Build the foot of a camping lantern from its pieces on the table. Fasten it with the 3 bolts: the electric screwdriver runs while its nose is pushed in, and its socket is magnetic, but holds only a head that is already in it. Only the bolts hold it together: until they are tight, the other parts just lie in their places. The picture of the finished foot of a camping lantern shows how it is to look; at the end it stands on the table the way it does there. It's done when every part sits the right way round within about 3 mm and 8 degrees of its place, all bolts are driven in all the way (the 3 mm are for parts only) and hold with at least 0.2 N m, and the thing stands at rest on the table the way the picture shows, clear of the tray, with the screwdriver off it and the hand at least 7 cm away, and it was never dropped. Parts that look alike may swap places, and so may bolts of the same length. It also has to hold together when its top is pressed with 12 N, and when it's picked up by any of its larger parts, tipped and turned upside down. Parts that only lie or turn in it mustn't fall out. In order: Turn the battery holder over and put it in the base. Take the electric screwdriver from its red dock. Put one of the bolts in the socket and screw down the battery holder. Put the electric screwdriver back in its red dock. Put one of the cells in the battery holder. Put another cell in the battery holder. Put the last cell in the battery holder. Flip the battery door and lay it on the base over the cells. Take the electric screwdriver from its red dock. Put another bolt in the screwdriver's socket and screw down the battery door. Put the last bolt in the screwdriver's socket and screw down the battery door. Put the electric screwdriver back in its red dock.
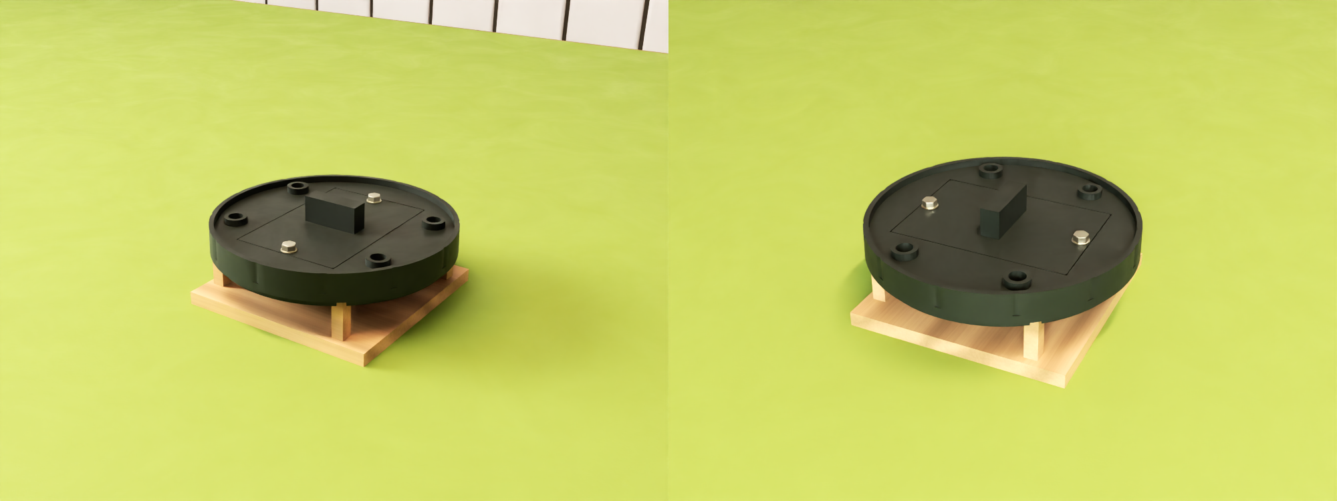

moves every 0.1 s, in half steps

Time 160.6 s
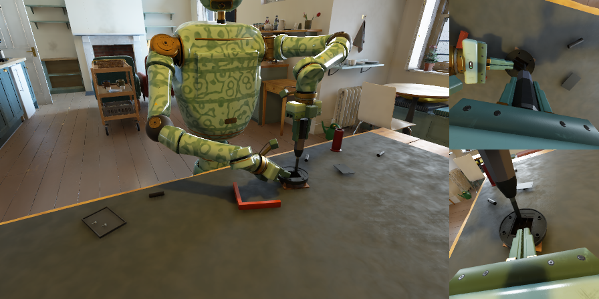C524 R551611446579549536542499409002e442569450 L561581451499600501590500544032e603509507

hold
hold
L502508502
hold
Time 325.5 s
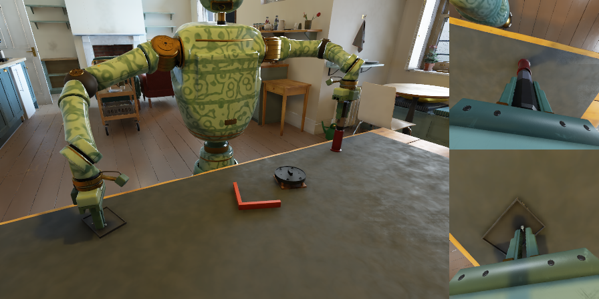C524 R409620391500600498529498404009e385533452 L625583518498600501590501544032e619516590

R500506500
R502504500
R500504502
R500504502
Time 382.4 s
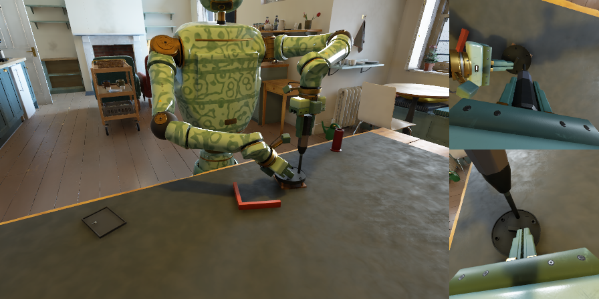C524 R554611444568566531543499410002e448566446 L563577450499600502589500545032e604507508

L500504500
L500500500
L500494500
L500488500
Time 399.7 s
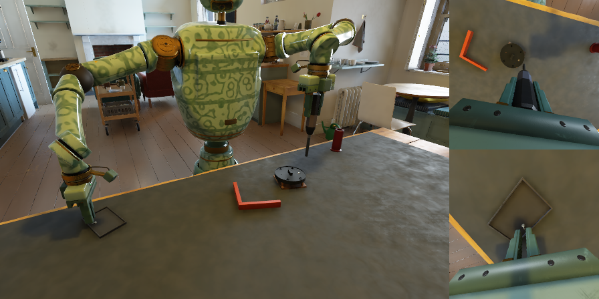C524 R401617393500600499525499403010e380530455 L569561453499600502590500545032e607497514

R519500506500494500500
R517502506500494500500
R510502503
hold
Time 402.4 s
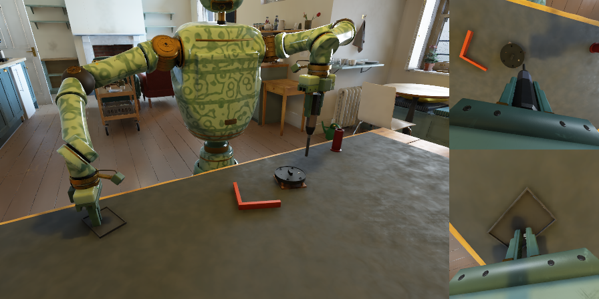C524 R405621395501600499529498404010e381531454 L569561453499600502590500545032e607497514

R500496502500500500496
hold
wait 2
R500500502
R503500506
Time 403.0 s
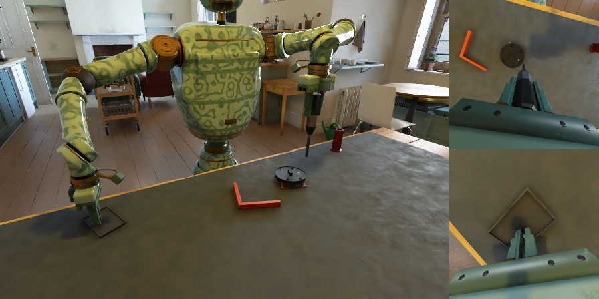C524 R405620395501600499529498404006e381531454 L569561453499600502590500545032e607497514

R505500509
R505500511
R506500513
R505500509
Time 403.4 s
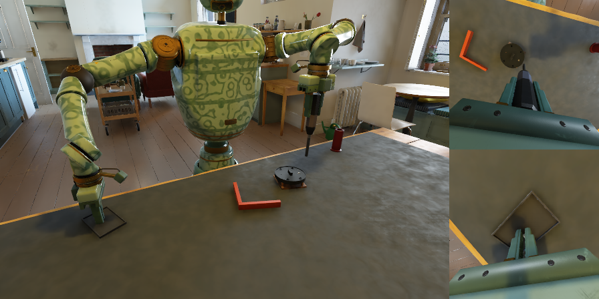C524 R406621397501600499529498404006e380531455 L569561453499600502590500545032e607497514

R503500506
hold
R500500502500500500505
hold
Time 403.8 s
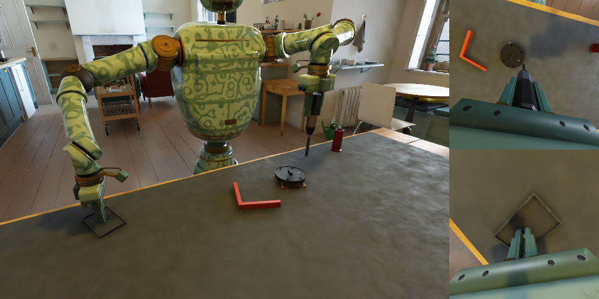C524 R407621397501600499529498404010e380530455 L569561453499600502590501545032e607497514

hold
hold
R498500500
R492500499
R486498498
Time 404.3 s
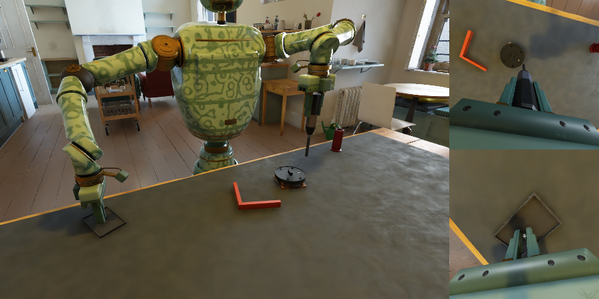C524 R406621397501600499529498404011e380530455 L569561453499600502590501545032e607497514

R481498496
R483498496
R488498497
R492498499
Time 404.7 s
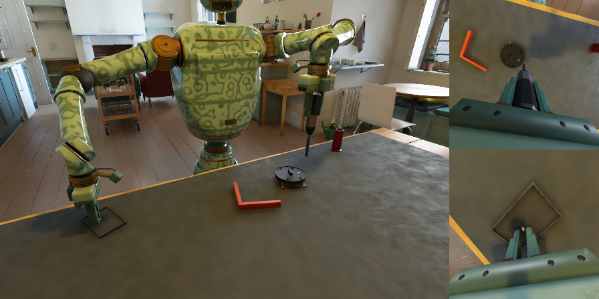C524 R403620396501600499529499404011e380530456 L569561453499600502590500545032e607497514

hold
R498498500
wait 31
R500500500
R500502500
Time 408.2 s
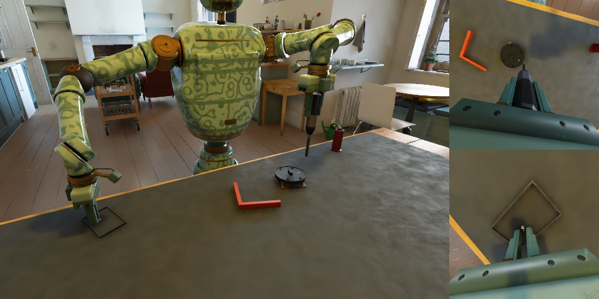C524 R402620396501600499529498404011e380530456 L569561453499600502590500545032e607497514

hold
hold
R500500502500500500489
hold
hold
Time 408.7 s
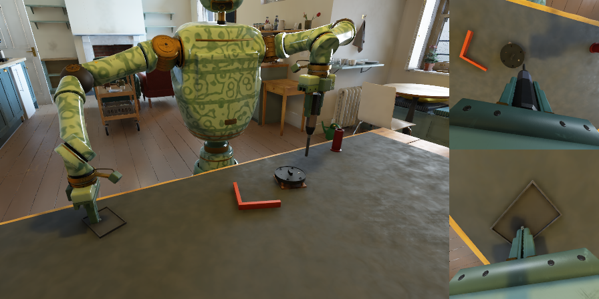C524 R402621396501600499529498404001e380530456 L569561453499600502590501545032e607497514

hold
hold
hold
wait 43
R502496502 L496498500497500504500
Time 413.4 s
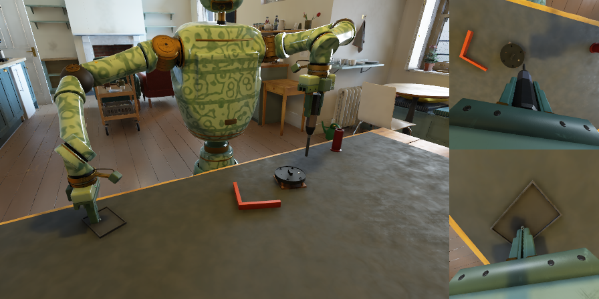C524 R402621396501600499529499404001e380530456 L569561453499600502590500545032e607497514

R506490503502500498500 L490498501493500511500
R515476504501498496500 L482496500490500519500
R527464509501498494500 L472496499487500528500
R542458515503498492500 L464496500484500536500
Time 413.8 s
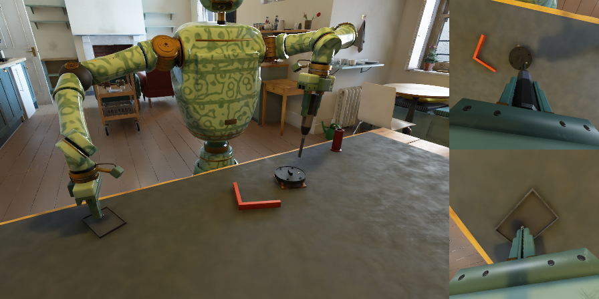C524 R406616397503600499530498404001e379528456 L565561453485599495588516544032e611501518

R557458521507498489500 L460498501481500541500
R576462525508498487500 L460498499479500541500
R586468528506496485500 L459500497481500539500
R592476531506496485500 L463506496486500530500
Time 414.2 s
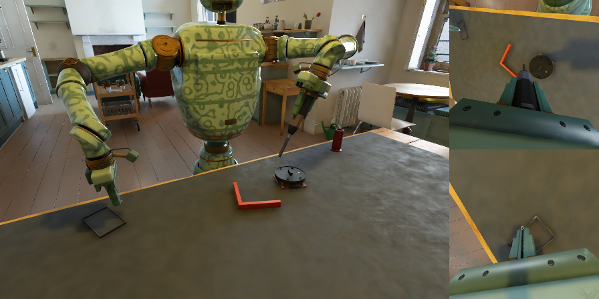C524 R421608402512599504531500405001e379526456 L556561452457588481579547539031e616512525

R593486537508496483500 L471510495489500522500
R595490539508496483500 L477510497494500513500
R599492538506496483500 L486510498497500506500
R603494536506496485500 L488508499
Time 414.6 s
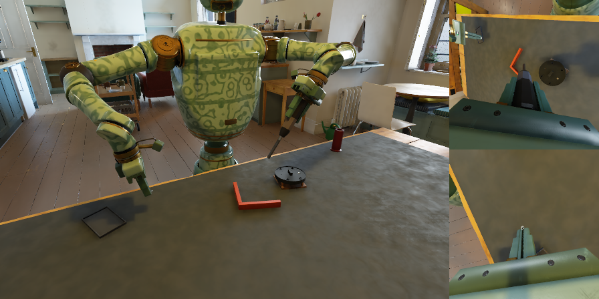C524 R442606410523597509534501406001e381529454 L551564451448582476574557537032e617518527

R601496532506498485500 L492504499
R599494534506498483500
R597494534506496483500
R597492534506496483500
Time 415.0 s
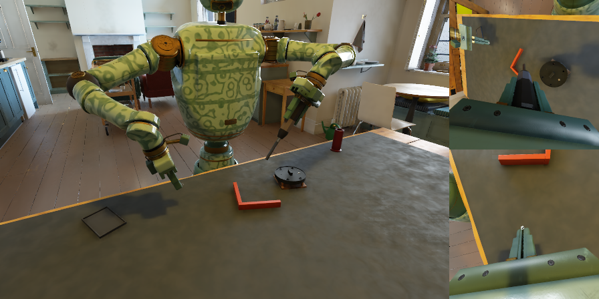C524 R463605417534593515537501407001e388536449 L550565451448582476573557537032e617518526

R599492532506496483500
R599492534506498483500
R599492536506498485500
R601492538504498485500
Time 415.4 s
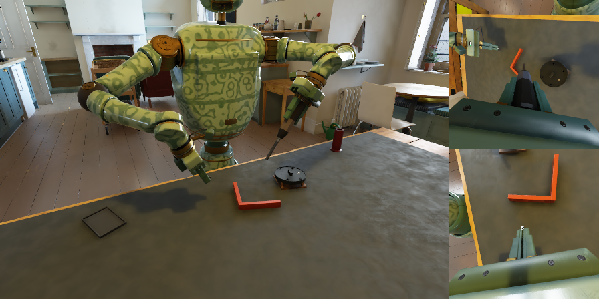C524 R485603425544588520539502408001e397543445 L550565451448582476573557537032e617518526

R603494538504496483500e554530481 L500498502498500502500
R599496536506496483500
R595496535506498483500
R593494535504498483500
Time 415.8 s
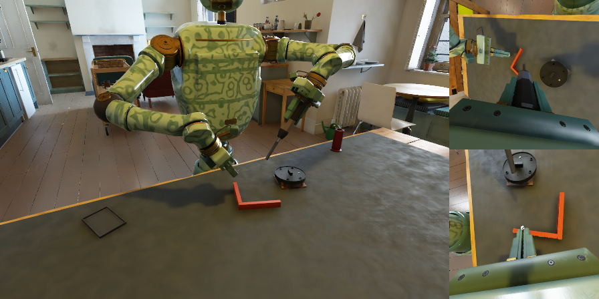C524 R507602432553581525541501409001e409550442 L550565451447581476573558536032e617519526

R587494534504498485500
R572496527504498487500
R555496519503500490500
R538496513501500494500
